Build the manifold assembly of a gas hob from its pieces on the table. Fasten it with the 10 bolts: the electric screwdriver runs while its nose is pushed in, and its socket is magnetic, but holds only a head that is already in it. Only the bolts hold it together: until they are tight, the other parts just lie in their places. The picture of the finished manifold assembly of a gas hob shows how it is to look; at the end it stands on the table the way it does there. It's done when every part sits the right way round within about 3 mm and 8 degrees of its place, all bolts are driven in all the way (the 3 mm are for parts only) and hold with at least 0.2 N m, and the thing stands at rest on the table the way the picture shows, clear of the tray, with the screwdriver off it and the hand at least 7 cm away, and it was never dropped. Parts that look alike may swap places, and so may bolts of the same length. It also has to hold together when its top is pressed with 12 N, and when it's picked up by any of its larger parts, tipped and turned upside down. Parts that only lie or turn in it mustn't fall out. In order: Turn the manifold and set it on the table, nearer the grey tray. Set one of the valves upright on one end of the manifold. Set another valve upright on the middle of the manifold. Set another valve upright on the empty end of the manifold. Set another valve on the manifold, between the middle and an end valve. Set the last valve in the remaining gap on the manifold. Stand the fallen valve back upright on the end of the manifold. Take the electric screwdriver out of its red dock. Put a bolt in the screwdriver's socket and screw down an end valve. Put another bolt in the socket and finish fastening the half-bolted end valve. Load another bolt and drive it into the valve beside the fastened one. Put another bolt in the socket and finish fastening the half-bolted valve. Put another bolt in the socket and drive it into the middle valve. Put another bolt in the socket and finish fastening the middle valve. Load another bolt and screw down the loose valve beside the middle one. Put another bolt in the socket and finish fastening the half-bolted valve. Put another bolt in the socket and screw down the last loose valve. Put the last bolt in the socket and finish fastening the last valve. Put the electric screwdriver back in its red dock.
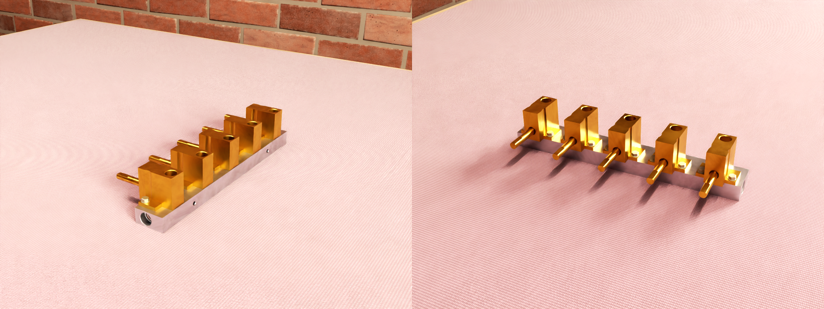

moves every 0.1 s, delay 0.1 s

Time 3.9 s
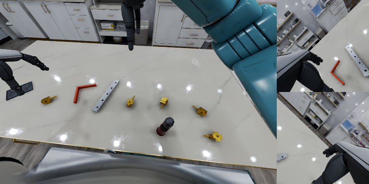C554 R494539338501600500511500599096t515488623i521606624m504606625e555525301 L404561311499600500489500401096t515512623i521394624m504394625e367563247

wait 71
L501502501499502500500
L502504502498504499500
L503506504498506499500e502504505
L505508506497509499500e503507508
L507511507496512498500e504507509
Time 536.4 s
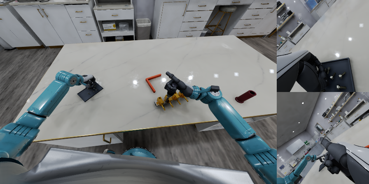C554 R527586315408499460460497592000t565595579i522532567m505529566e603594244 L417634360500600501490501400000t518460606i519446607m506457569e391589267

Lm500500497
Lm500500497
L500504498t500493496i501507497m500500497
L500503498t500492496m500499498
L500500498i501508496
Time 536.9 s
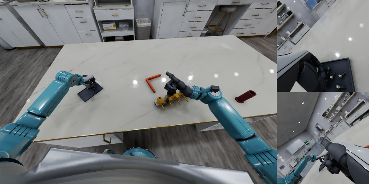C554 R527586315408499460460497592000t565595579i522532567m505529566e603594244 L417634360500600501490501401000t518460606i519446607m506457565e391589266

L500498498t501491495m500499500
L500493499t501490495i502509495
L500488500t501490494i502510494
L500487501
L500490501i501511493
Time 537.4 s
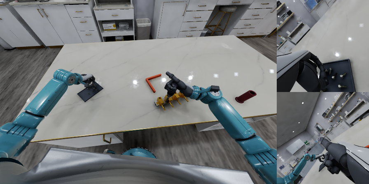C554 R527586315408499460460497592000t565595579i522532567m505529566e603594244 L417629359500600500490500401000t518459606i520446608m506456565e390588267

L500494501t502490494
Lt502489493i501512492m500500499
hold
Lt502488493
Lt502488492i502513491m500499499
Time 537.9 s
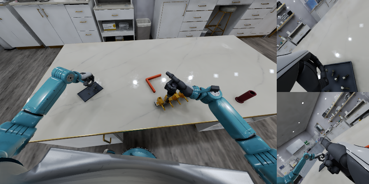C554 R527586315408499460460497592000t565595579i522532567m505529566e603594244 L417628359500600500490500401000t518459606i520446608m506456564e389588267

L500500500
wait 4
Lm500500499
hold
hold
R500501500 L503500499499502500500t502488493
R500499501 L507500498499504499500
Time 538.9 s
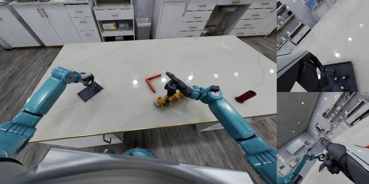C554 R527586315408499460460497592000t565595579i522532567m505529566e603594244 L417628359500600499489499401000t518459606i519446608m506455562e389588267

R500494500 L513500496498507498500
R500488500 L520500493497511497500
R499479498502499500500 L526499490497515497500
R497476496503498498500 L530500489496517496500
R493477492506496496500 L532502489495517496500
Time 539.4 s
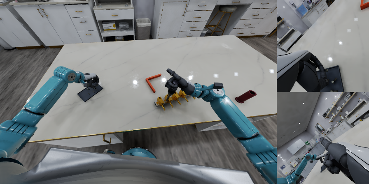C554 R526579314409500459459496591000t565596579i522532567m505529565e605592245 L428628355504600494468495405000t518459606i519446608m506455562e390587269

R489482488509493495500 L533503489495517496500
R486488485512491494500 L533503489495517495500
R483493484514490493500 L533503489495518495500
R482496484515490492500 L533502489495518496500
R483499484515490492500 L533501490496517496500
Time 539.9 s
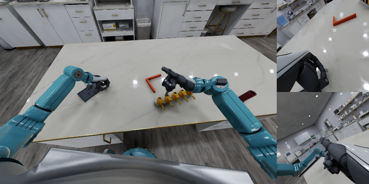C555 R519574306417519447444483581000t565596579i522532567m505529565e605589251 L446629348507598483439491421000t518459606i519446608m506455562e395588274

R483505483515489492500 L532500490496517495500
R483509482514489492500 L532500490495517495500
R483512482514489492500 L533500490495518496500
R484516482515489491500 L533500490495518496500
R484519482515490491500 L532500489495517496500
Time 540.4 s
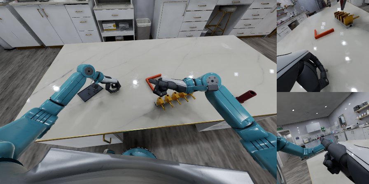C555 R511581296433545440427474563000t565596579i522532567m505529565e602589257 L463629342507596472417491445000t518459606i519446608m506455562e404589282

R484521482515490492500 L531501489495517496500
R483522483515489492500 L531502490496517496500
R483524483515489492500 L533502491496517496500
R482529483515490492500 L534502489495517496500
R483533482515490492500 L535502488495517496500
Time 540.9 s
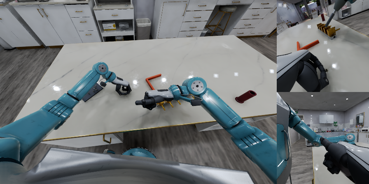C555 R502595287452568444413472540000t565596579i522532567m505529566e597591260 L480630336504592462403493475000t518459606i519446608m506455562e418589290

R483536481515489492500 L534502488496517496500
R483539480515490492500 L532502489496516496500
R482541481515490493500 L525503491497513497500
R483541484514491493500 L518504494498510498500
R487537491511493494500 L509506497499506498500
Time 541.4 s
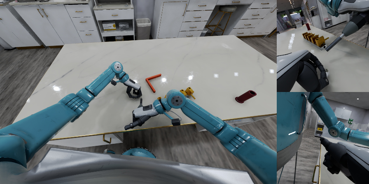C554 R494617278472585456404477516000t565596579i522532567m505529566e589596260 L494632330498590456400498501000t518459606i519446608m506455562e433587296

R492530497509494496500 L504506499499502499500
R497522502 L502505499
R499515505503499499500 L501503500
R500509506 L500502500
R500505505
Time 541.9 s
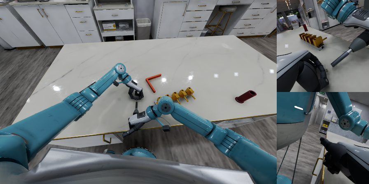C555 R492628279478589461402480509000t565596579i522532567m505529566e586598260 L496634330498589455400499503000t518459606i519446608m506455562e435587296

hold
hold
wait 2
Lt503488493
hold
hold
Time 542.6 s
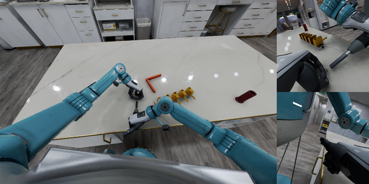C555 R492629280478590461403480510000t565596579i522532567m505529566e586598260 L496634330498589455400499503000t518459606i519446608m506455562e435587296

hold
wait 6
R500500501502500500500
R500501501
R499502501503500500500
R499503502504500500500 L500499500
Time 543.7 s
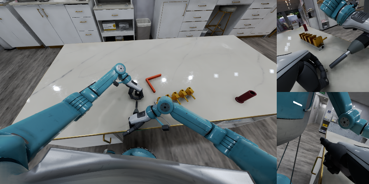C555 R492630280478590463403480509000t565596579i522532567m505529566e586598260 L496634330498589455400499503000t518459606i519446608m506455562e435587296

R499504503504500500500
R499504505503500500500
R499503506503500500500
R499502506
R500502505 Lt502488494i502513490
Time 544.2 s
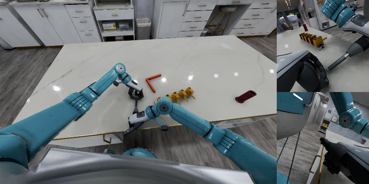C555 R491632282477592467403479508000t565596579i522532567m505529566e585598260 L496634330498589455400499503000t518459606i519446608m506455562e435587296

R501501505 Li503513490
R501501506 L501500499
R501502507
R501502507
R501501506
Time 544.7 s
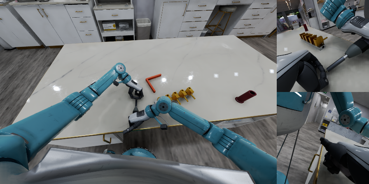C555 R491633284477592468403479508000t565596579i522532567m505529566e584598261 L495634330498589455400499502000t517459606i519446608m506455562e435586296

R501501505 Lt504489494
L500501497
hold
hold
L501500498
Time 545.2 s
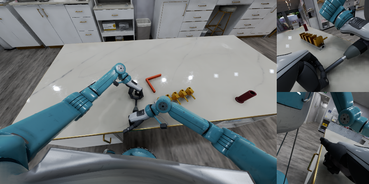C555 R491634285477592468403479508000t565596579i522532567m505529566e584598261 L496634330498589455400499503000t518459606i519446608m506455562e435586296

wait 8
Li503514489
hold
hold
hold
hold
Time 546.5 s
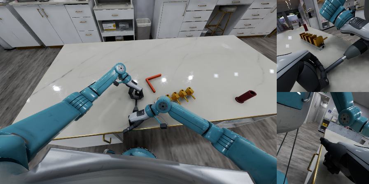C555 R491634285477592468403479508000t565596579i522532567m505529566e584598261 L496634330498589455400499503000t518459606i519446608m506455562e435586296

hold
Li503514489
hold
hold
hold
hold
hold
hold
hold
hold
hold
Lt502489494
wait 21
Lt502490495
R501499502 Lt501495498i501507495
Lt500501500i500500501
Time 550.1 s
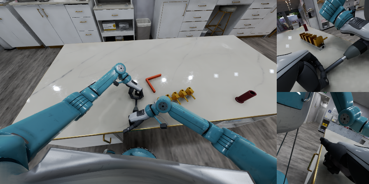C555 R491634285477592468403479508000t565596579i522532567m505529566e584598261 L496634330498589455400499503000t518459606i519446608m506455562e435586296

R501498501 Li500499500
Lt501502500i500498500
R501498500 Lt501503500i500497500
Lt501504500i500496500
Lt501509502i499492500m500501505
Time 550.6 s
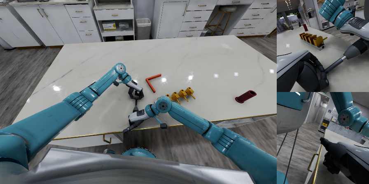C555 R491633285477592468403479508000t565596579i522532567m505529566e584598261 L496634330498589455400499503000t517462606i519444608m506455562e435587296

R500498501 Lt500508501m500501506
R500496499 L500498500t500505501i499496500m500500506
R500494495 L500495500t499502500m500500506
R501490491500500500500 L499488499m500501505
R501486489499500500500 L497480499t500500499m500501504
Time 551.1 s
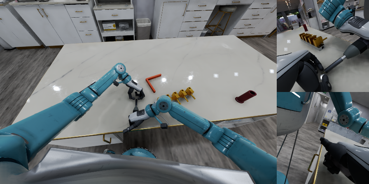C555 R491631283477592467403479508000t565596579i522532567m505529566e585598260 L496632330498589455400499503008t518470607i518437608m506456571e434586296

R503478492498501501500 L493472500501498500500m500500502
R507470497496503503500 L489466502502497501500
R514463504492504506500 L487465502502497501500m500500501
R521457510489505508500 L487466503502497501500
R525456515488507508500 L489474503501497501500
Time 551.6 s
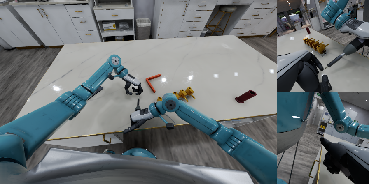C554 R495617282470586460405474515000t565596579i522532567m505529566e592595260 L491616331499591458400498499008t518470606i518437608m506457574e426584297

R525457516487507509500 L492482502501498500500
R526460516486507510500 L495490500500499500500
R527464516486507510500 L498496500
R526467516486507509500
R525469517485508509500e514492495
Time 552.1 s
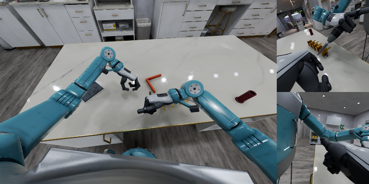C555 R508595289450567446414464535000t565596579i522532567m505529565e600590258 L488610331500591459400498496008t518470606i518437608m506457574e424583297

R526472518485508510500
R527474518486508510500
R527476517486507510500
R526478516486507510500
R526480516486507509500
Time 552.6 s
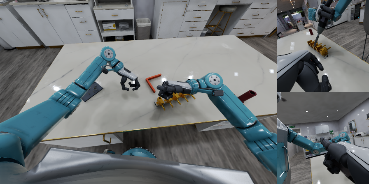C555 R522579298431540439427462557000t565596579i522532567m505529565e606588253 L488610331500591459400498496008t518470606i518437608m506457574e424583297

R526481517486508509500
R526484517486508510500
R527487517486507510500
R526490517486507510500
R524492516486508509500
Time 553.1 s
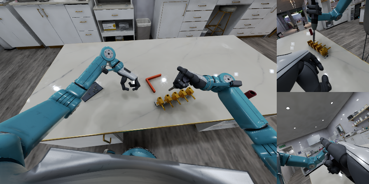C555 R535570307418510443443467576000t565596579i522532567m505529565e608587249 L488610331500591459400498496008t518470606i518437608m506457574e424583297

R523497514486508509500
R524501513486507509500e495509488
R521506512487507509500e488515489
R517511511489506508500
R510515508492504505500
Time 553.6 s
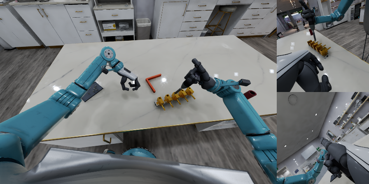C555 R547569315412482456459480589000t565596579i522532567m505529565e605592244 L488610331500591459400498496008t518470606i518437608m506457574e424583297

R504516505496502502500
R500514502499501501500
R499511501
R499506500500500499500
R499502500
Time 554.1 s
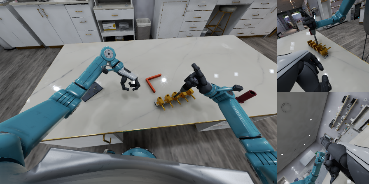C555 R549576317412476460463484591000t565596579i522532567m505529565e603594243 L488610331500591459400498496008t518470606i518437608m506457574e424583297

hold
hold
hold
hold
hold
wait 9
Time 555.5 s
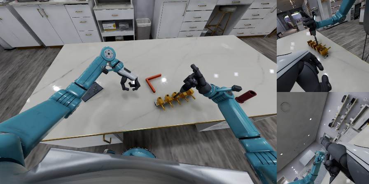C555 R549576317412476460463484591000t565596579i522532567m505529565e603594243 L488610331500591459400498496008t518470606i518437608m506457574e424583297

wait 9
Li500499500
R498501499500500500500 L497500500500497501500
R496504499500500501500 L493500502501493501500
R495506499500500501500 L489502503501488502500
R494507499500500501500 L485504505501485503500
R496507499500499501500 L483505505501483504500
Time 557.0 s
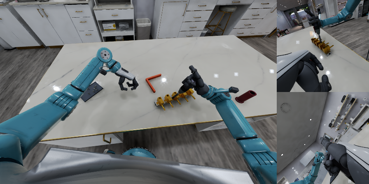C555 R547578317412474460463484591000t565596579i522532567m505529565e601596243 L484610333503592460402495481008t518470606i518436608m506457574e419585294

R498505499 L482505504501482504500
R500503499500500500500 L482504504501482504500
L482503505501482504500
R501502500 L482503506501482504500
R502502500 L482504506501482504500
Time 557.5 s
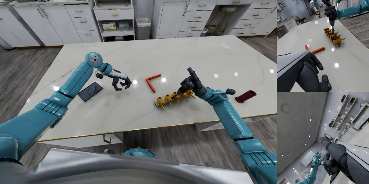C554 R547580317412474460463484591000t565596579i522532567m505529565e600596243 L475613336509593464414489450008t518470606i518436608m506457574e409587288

R500502501500500498500 L482504506501482504500
R497502501499500496500 L482505505501482504500
R491501503499500494500 L482505506501482504500
R485500504498500490500 L482505507502482504500
R481500504498500488500 L482505506502482504500
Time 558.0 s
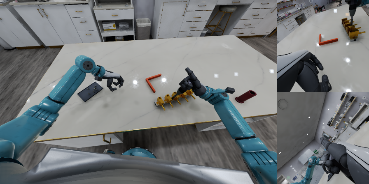C554 R543581318410481460461489592000t565596579i522532567m505529565e602595244 L465615339513594470437485424008t518470606i518436608m506457574e402588281

R480500503499500488500 L483505504501482504500
R483500502499501490500 L483505504501482504500
R487501501499501493500 L484505504501482504500
R493500501500500496500 L484504504501482504500
L483503504501482504500
